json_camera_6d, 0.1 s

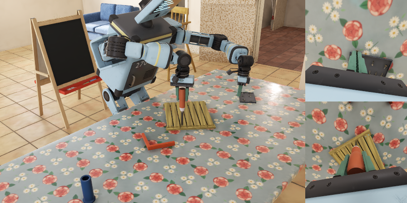R 150 -17 1515, 4 90 44, -96 -8 25, 34. L 528 -45 1837, -8 92 38, 24 -35 91, 3. Base. Camera 810, -4 -90 -43
{"right": {"position": [0.150, -0.017, 1.515], "rotation": [-0.262, 0.430, -0.864, -0.964, -0.079, 0.253], "gripper": 0.034}, "left": {"position": [0.528, -0.045, 1.837], "rotation": [-0.967, -0.165, 0.197, 0.244, -0.348, 0.905], "gripper": 0.003}, "base": [0.000, 0.000, 0.000]}

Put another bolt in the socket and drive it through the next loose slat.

{"right": {"position": [0.150, -0.012, 1.517], "rotation": [-0.262, 0.429, -0.864, -0.964, -0.078, 0.254], "gripper": 0.000}, "left": {"position": [0.483, -0.032, 1.813], "rotation": [-0.971, -0.235, 0.055, 0.129, -0.313, 0.941], "gripper": 0.005}, "base": [0.000, 0.000, 0.000]}
